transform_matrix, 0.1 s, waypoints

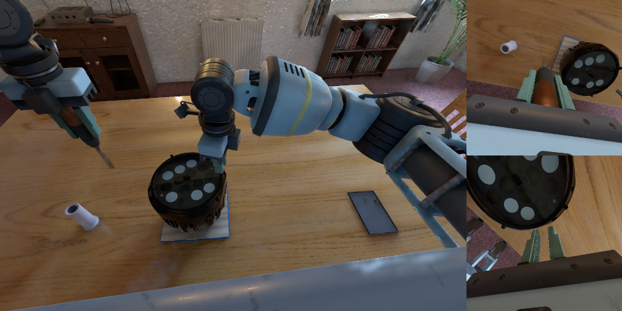R 452 -15 247, 1 0 -100, 93 -36 1, 16. L 490 258 353, 2 0 -100, 0 -100 0, 30. Base. Camera 146 -10 629, 65 -8 -75, -12 -99 0
right matrix: 0.358 0.934 0.006 0.452 0.934 -0.358 0.000 -0.015 0.003 0.006 -1.000 0.247; gripper: 0.016
left matrix: 1.000 -0.003 0.020 0.490 -0.003 -1.000 0.001 0.258 0.020 -0.001 -1.000 0.353; gripper: 0.030
base: 0.000 0.000 0.000

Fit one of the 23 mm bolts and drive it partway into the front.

right matrix: 0.571 0.821 0.004 0.451 0.821 -0.571 -0.003 -0.094 0.000 0.005 -1.000 0.246
left matrix: 1.000 -0.004 0.021 0.490 -0.004 -1.000 -0.013 0.259 0.021 0.013 -1.000 0.353; gripper: 0.001
